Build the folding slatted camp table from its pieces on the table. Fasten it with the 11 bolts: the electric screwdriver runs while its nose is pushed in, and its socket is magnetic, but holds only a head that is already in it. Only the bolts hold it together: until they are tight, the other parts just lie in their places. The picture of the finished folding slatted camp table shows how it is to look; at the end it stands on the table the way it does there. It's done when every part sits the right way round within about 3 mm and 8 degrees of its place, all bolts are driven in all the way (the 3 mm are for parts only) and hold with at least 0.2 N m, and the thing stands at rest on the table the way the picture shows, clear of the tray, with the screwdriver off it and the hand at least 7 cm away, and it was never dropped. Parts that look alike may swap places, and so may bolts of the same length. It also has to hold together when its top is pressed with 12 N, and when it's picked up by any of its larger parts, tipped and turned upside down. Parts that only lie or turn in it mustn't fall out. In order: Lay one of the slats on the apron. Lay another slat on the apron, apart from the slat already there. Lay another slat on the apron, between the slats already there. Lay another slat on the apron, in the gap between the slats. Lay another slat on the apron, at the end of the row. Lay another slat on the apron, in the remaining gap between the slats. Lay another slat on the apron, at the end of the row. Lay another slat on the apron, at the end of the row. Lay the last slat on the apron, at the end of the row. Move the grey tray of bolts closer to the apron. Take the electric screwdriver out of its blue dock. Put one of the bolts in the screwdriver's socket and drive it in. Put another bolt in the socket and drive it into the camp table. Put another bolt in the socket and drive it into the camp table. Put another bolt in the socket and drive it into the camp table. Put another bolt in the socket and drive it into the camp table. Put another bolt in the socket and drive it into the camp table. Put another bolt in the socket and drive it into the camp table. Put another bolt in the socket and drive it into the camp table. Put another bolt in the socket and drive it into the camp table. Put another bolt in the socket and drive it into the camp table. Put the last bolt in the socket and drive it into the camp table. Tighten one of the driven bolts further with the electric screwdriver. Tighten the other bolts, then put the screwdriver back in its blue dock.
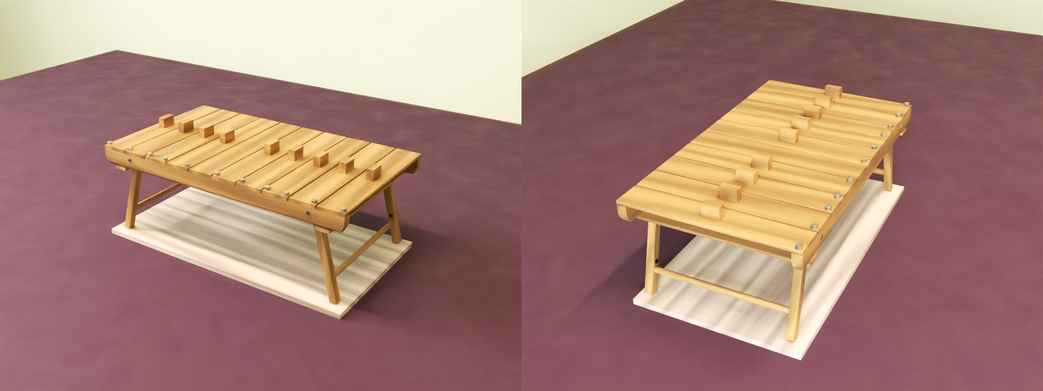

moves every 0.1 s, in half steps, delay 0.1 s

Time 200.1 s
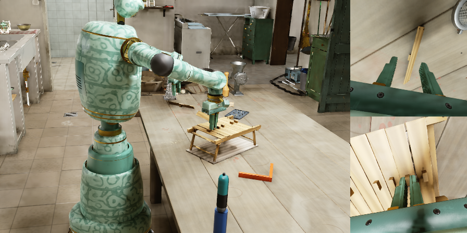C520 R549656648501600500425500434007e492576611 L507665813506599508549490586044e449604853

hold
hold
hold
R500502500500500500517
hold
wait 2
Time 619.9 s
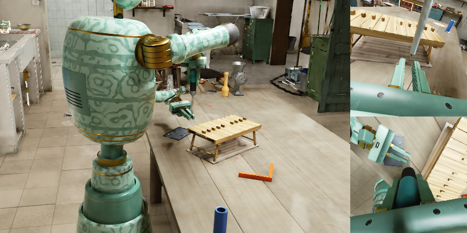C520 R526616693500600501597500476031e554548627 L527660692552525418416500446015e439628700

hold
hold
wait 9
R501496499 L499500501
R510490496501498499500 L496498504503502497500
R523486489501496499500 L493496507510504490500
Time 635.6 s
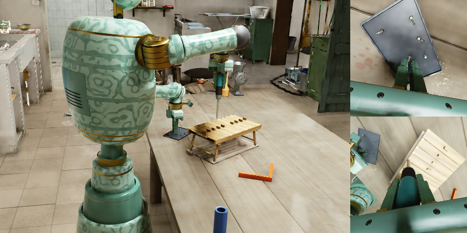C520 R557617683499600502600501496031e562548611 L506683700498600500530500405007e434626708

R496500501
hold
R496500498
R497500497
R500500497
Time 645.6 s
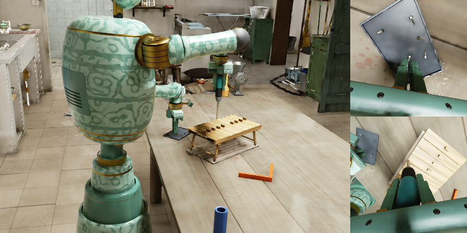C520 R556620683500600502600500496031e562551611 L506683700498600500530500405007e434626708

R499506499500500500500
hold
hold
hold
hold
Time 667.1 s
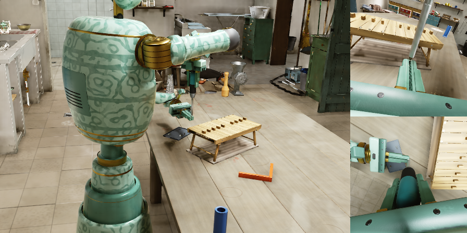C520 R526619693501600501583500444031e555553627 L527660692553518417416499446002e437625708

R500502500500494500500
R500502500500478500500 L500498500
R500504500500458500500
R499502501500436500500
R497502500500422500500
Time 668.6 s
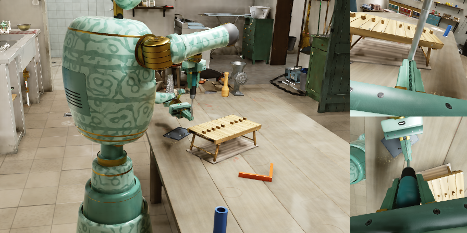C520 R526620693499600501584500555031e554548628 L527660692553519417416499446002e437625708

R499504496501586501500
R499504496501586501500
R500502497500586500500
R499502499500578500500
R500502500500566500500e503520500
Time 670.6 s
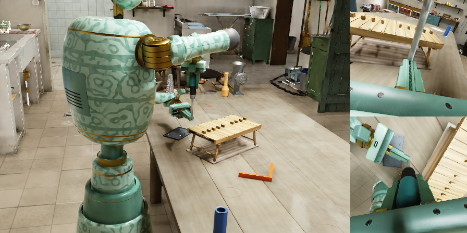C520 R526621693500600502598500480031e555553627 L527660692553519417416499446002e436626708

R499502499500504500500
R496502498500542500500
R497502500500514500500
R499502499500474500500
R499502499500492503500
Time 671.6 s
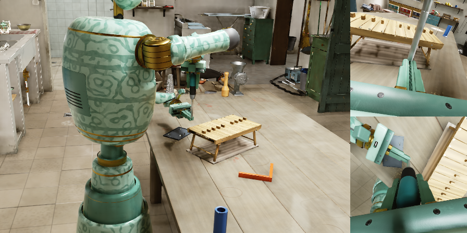C520 R526621693501600501597500476031e555552627 L527660692553519417416499446002e436626708

R499502499
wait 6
R499498499
R500498497 L499498499500500500513
hold
hold
hold
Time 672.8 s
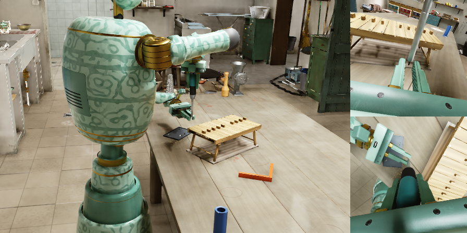C520 R526621693500600501597500476031e555553627 L527660692553519417416499446015e436626708

R499492501
R499488501
R499482499
R499478499
R499480499
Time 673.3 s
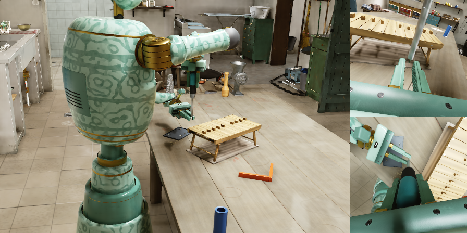C520 R526619693501600501597500475031e555551627 L527660692553519417416499446015e436626708

R499488499
hold
L500498500
hold
hold
hold
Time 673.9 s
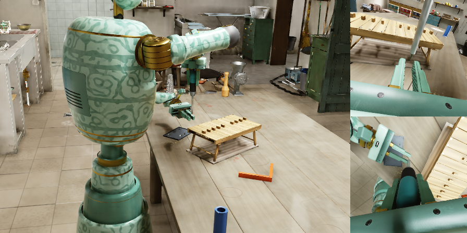C520 R526617693501600501597500475031e555550627 L527660692553519417416499446015e436626708

hold
hold
hold
hold
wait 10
R503492497 L497498503503500497500
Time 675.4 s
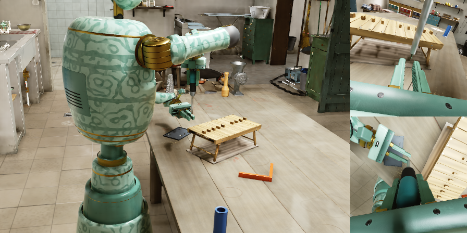C520 R526617693501600501597500475031e555550627 L527660692553519417416499446015e436626708

R510488493500498500500 L496496507504500496500
R523482484500494500500 L493498512515504486500
R538476470500490500500 L492500515529508475505
R554476458500486500500 L495502515547514462500
R562482450500482500500 L498504510558522451500
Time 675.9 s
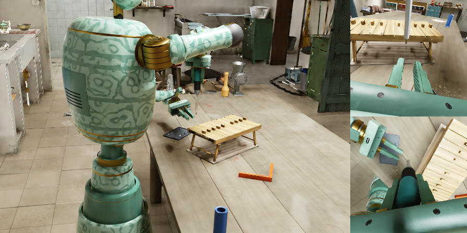C520 R533613688500600502598500481031e557548622 L526660695552525419415519451020e435626709

R564492448499482501500 L500506508564528446500
R560498452500484500500 L500508508566532444500
R546502465500488500500 L498508510565536447500e504498496
R529504475500492500500 L500508511564542448500
R515502486 L500508508562546450500
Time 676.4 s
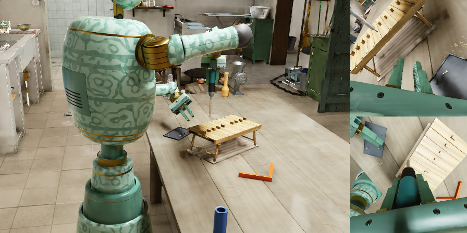C520 R548612677499600502600501495031e563546607 L526662697547549427432573505020e434626710

L500510508562550453505
L498510510561552454500
L500508511558556457500
R499498499 L500508511556560461500
R499498499 L500506511556564464500
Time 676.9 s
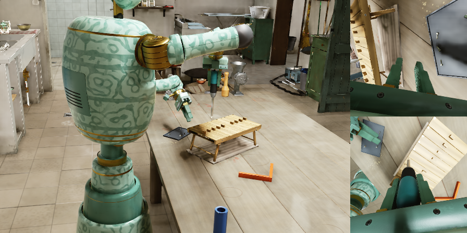C520 R549613676499600502600501496031e563546605 L525665700539569439485570570025e436624710

L497508511553568466500
L497506511552570468500
L498504513550572472500
L497504511549576476504
L497504511545578480500
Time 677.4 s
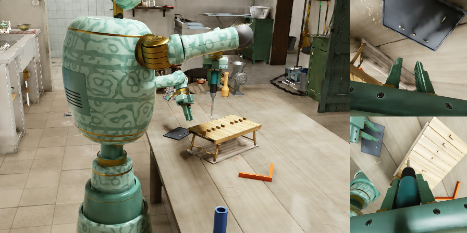C520 R549613676499600502600501496031e563546605 L525667704527586457553524581028e439621713

L498508513542580483500e523488501
L500506514540582487500
L498506513540584490500
L497504511538586494500
L498504510534586498500
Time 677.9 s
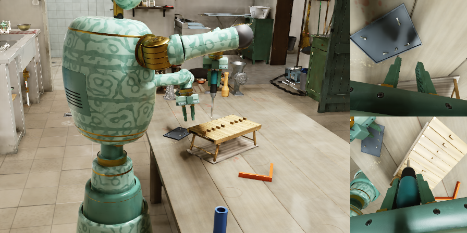C520 R549613676499600502600501496031e563546605 L524669708512597478597493523029e445617714

L500504511530582502500
L498506513527576505500
L498504510520560506500
L497502506513540505500
L498500504507522502500
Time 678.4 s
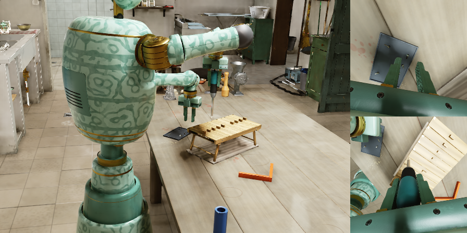C520 R549613676499600502600501496031e563546605 L524671711500600497590499456029e451613714

hold
hold
L499500499
hold
hold
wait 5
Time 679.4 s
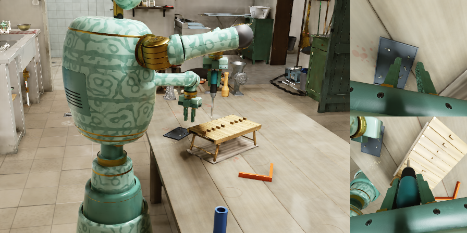C520 R549613676499600502600501496031e563546605 L524671711499600499587500451029e452612714

hold
hold
hold
hold
hold
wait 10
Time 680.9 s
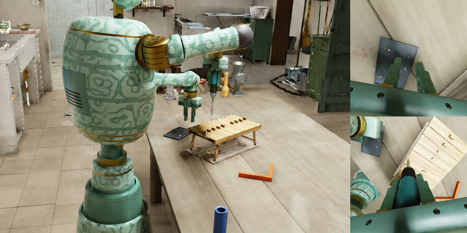C520 R549613676499600502600501496031e563546605 L524671711499600499587500451029e452612714

hold
hold
hold
hold
hold
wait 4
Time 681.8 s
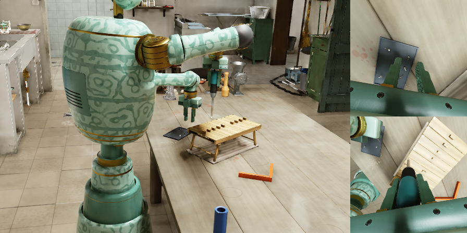C520 R549613676499600502600501496031e563546605 L524671711499600499587500451029e452612714

hold
hold
hold
hold
hold
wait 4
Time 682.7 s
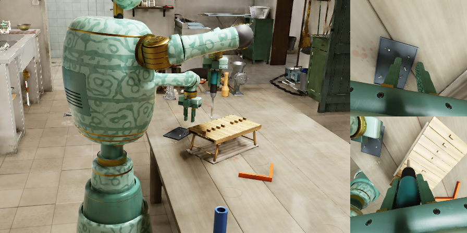C520 R549613676499600502600501496031e563546605 L524671711499600499587500451029e452612714

hold
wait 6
R499498499 L497498497500490500500
R500502500 L493496493500478500500
R499506501 L488492487500456500500
R496510501 L485490481500432500500
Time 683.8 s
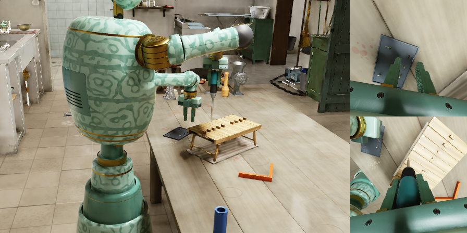C520 R549613676499600502600501496031e563547605 L523671710499600499591500457029e451613713

R496510501 L481492477500418500500
R499508501499500499500 L477496472500410500500
R499504501 L474498472500408500500
R497502500 L475498474500406500500e480528475
R497500500 L477500472499408501500
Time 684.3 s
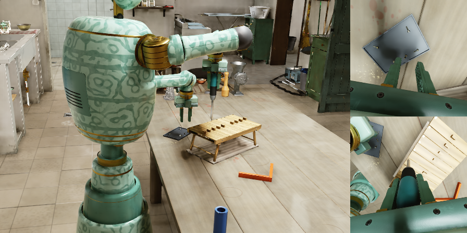C520 R549616676500600501600500496031e563548606 L518669704501600499595500530029e446618711

L477502472499408501500
L478504474500410500500
L480506475500416500500
L484506482501434501500
L488504487500456500500
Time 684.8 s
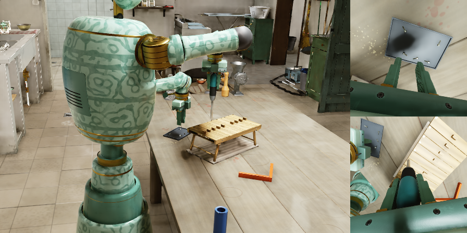C520 R549617677500600501600500496031e563548606 L512670696502600499536500593029e441626703

L493502493500480500500
L497502497499494501500
hold
L500498500500500500500
L500498500
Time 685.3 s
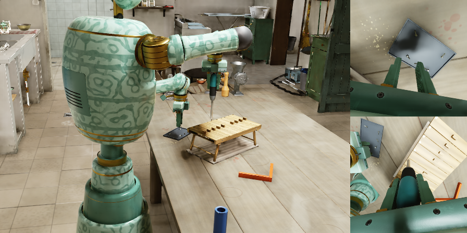C520 R549617677500600501600500496031e563548606 L511671695501600499522501598029e440626701

hold
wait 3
R500502500
R499504501
R499504501
hold
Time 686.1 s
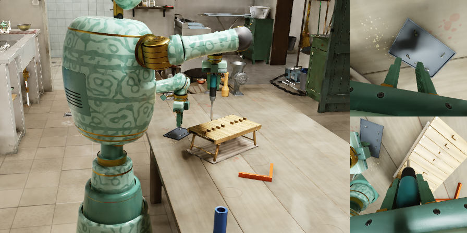C520 R549618677500600501600500496031e563549607 L511671695501600499522500598029e440626701

R499500499
R497500497
R499500496
R500500497
R501500499
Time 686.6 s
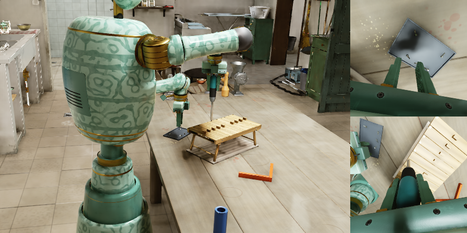C520 R549618676500600501600500496031e564549606 L511671695501600499522500598029e440626701

R501500501
R501502501
R499500501
R497500500
hold
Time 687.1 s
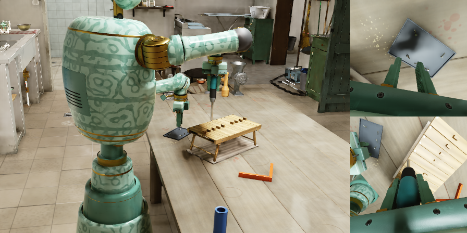C520 R549619677500600501600500496031e563550607 L511671695501600499522500598029e440626701

R499502499
hold
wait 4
Re503512497
hold
hold
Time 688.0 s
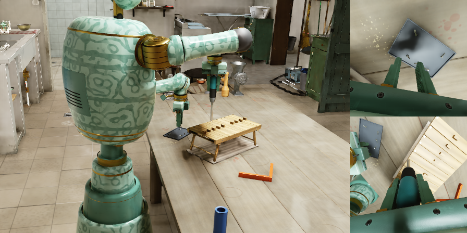C520 R549619677500600501600500496031e564550607 L511671695501600499522500598029e440627701

R500502500
R499508499
hold
R500508500
R500508500
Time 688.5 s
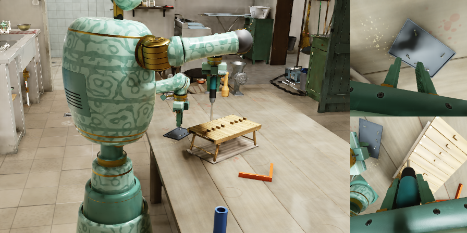C520 R549620677500600501600500496031e564551607 L511671695501600499522500598029e440627702

hold
hold
hold
hold
hold
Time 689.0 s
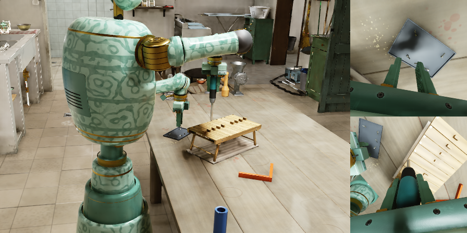C520 R549620677500600501600500496031e564551607 L511671695501600499522500598029e440627701

hold
R500508500
hold
hold
hold
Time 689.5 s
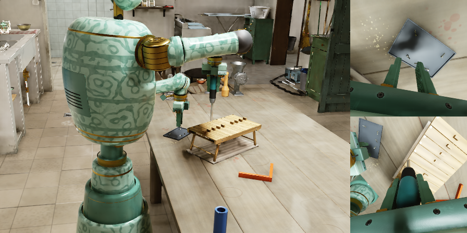C520 R549620677500600501600500496031e564551607 L511671695501600499522500598029e440627702

R499508499
hold
hold
hold
R500508500
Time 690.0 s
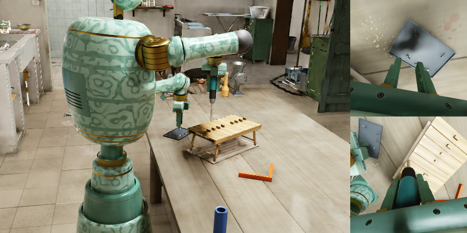C520 R549620677500600501600500496031e564551607 L511671695501600499522500598029e440627701

hold
hold
hold
hold
R500508500
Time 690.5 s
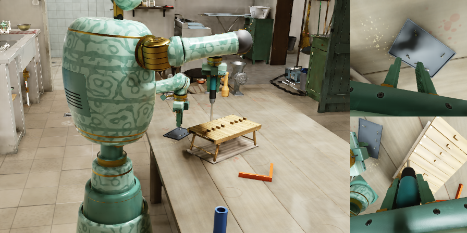C520 R549620677500600501600500496031e564552607 L511671695501600499522500598029e440627702

hold
hold
R499508499
hold
hold
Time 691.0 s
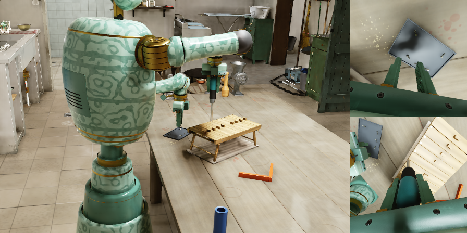C520 R549621677500600501600500496031e564552607 L511671695501600499522500598029e440627702

R500508500
hold
hold
hold
hold
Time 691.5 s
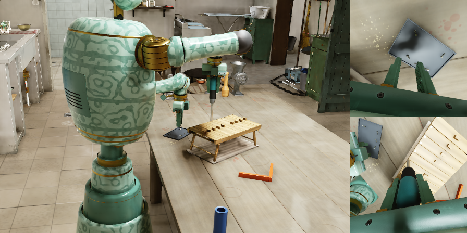C520 R549621677500600501600500496031e564552607 L511671695501600499522500598029e440627702

R500508500
hold
hold
R499508499
hold
